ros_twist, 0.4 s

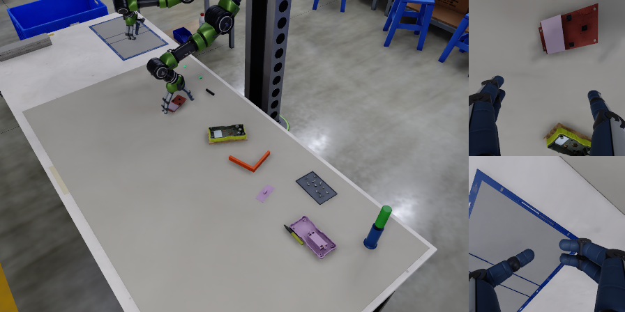R 493 -447 858, 1 1 -100, 76 65 1, 34, tips 0 -26 130, 12 25 130, -12 25 130. L 598 219 846, 0 1 -100, -100 0 0, 126, tips 0 75 145, 12 -74 147, -12 -74 147. Base. Camera 1227 1529 1995, -41 -56 -73, -81 59 0

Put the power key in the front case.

right_twist: {linear: {x: 0.001, y: 0.000, z: 0.000}, angular: {x: 0.00, y: 0.00, z: 0.00}}
right_gripper: {position: 0.034}
right_thumb: {thumb_x: 0.000, thumb_y: 0.000, thumb_z: 0.000}
right_index: {index_x: 0.000, index_y: 0.000, index_z: 0.000}
right_middle: {middle_x: 0.000, middle_y: 0.000, middle_z: 0.000}
left_twist: {linear: {x: 0.001, y: 0.000, z: -0.001}, angular: {x: 0.00, y: 0.00, z: 0.00}}
left_gripper: {position: 0.126}
left_thumb: {thumb_x: 0.000, thumb_y: 0.000, thumb_z: 0.000}
left_index: {index_x: 0.000, index_y: 0.000, index_z: 0.000}
left_middle: {middle_x: 0.000, middle_y: 0.000, middle_z: 0.000}
cmd_vel: {linear: {x: 0.001, y: -0.119}, angular: {z: -0.001}}
